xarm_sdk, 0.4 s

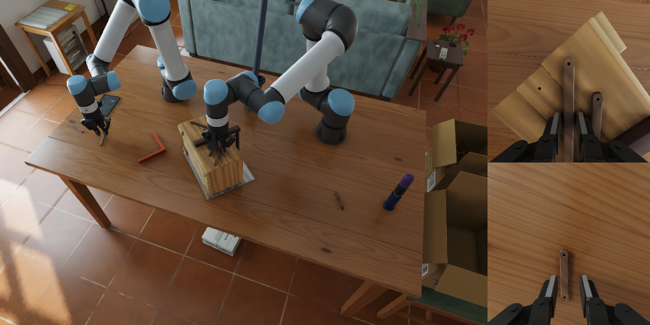R 466 -594 51, 0 0 -100, -34 94 0, 27. L 487 24 215, 0 0 -100, 11 -99 0, 19. Camera 1204 375 1169, -57 -20 -80, -34 94 0
right.set_servo_cartesian([465.7, -593.9, 50.5, 180.0, 0.2, -160.2])
right.set_gripper_position(265)
left.set_servo_cartesian([487.4, 24.4, 215.0, 179.9, -0.3, 6.5])
left.set_gripper_position(186)

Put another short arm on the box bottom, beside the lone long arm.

right.set_servo_cartesian([467.5, -594.7, 46.4, 180.0, 0.2, -160.1])
left.set_servo_cartesian([487.4, 24.4, 215.1, 179.9, -0.3, 6.5])
